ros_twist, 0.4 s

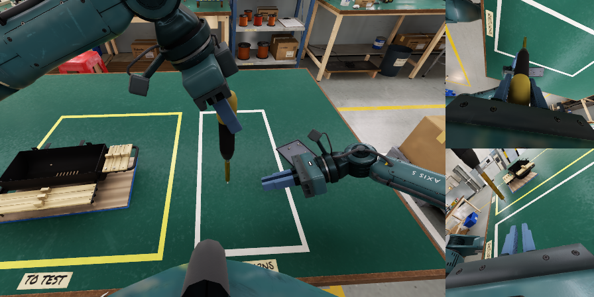R 414 -131 76, 2 93 -37, 94 -14 -31, 11. L 409 -36 284, 4 -44 -90, 99 11 -1, 35. Base. Camera 111 -5 509, 70 -4 -71, -6 -100 0

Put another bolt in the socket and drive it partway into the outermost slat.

right_twist: {linear: {x: 0.072, y: -0.093, z: -0.013}, angular: {x: -0.59, y: 1.11, z: -0.59}}
right_gripper: {position: 0.011}
left_twist: {linear: {x: 0.059, y: 0.159, z: 0.002}, angular: {x: 0.00, y: 0.00, z: 0.02}}
left_gripper: {position: 0.000}
cmd_vel: {linear: {x: 0.000, y: 0.000}, angular: {z: 0.000}}
